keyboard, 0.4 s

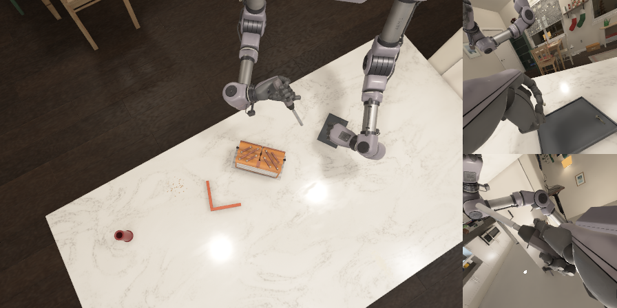R 206 937 467, 60 -46 -66, 73 -1 68, 0, tips 65 96 78, 20 33 76, 5 29 63, -10 28 59, -27 39 71. L 435 1287 496, -15 91 38, 82 33 -47, 0, tips 16 -41 107, 21 -52 109, 5 -45 63, -12 -43 56, -28 -40 51. Base. Camera 1358, 0 96 29, 100 0 0

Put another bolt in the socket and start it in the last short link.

L> a34 r26 s26 i14 q20 j1 thumb 0 5 2 index 1 -3 1 middle 0 1 2 ring 0 0 2 little 0 1 2
